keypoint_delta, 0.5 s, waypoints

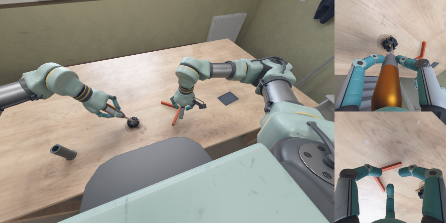R 74 488 345, -1 100 0, -94 -1 -33, 40, tips 0 -28 133, 25 14 133, -24 14 133. L -234 451 309, 36 92 14, 13 -19 97, 29, tips 0 22 146, 19 -11 145, -21 -11 145. Base. Camera 1356, 0 82 57, 100 0 0

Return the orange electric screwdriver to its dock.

R500500500t500500500i500500500m500500500 L497491499498503485501497514t500475486i472515481m531515480 B500500500
